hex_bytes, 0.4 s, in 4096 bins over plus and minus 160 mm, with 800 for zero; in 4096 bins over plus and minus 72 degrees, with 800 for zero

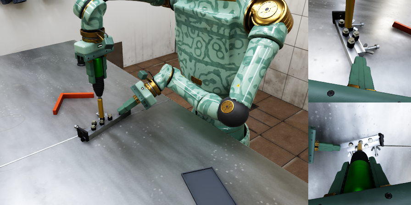R -175 413 848, 0 100 0, -62 0 -79, 36. L -117 579 915, -81 48 -33, -38 0 93, 0. Base. Camera 613, 0 51 86, 100 0 0

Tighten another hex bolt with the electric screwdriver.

75275B7F6800800800C3C800800800800800800FFF800800800
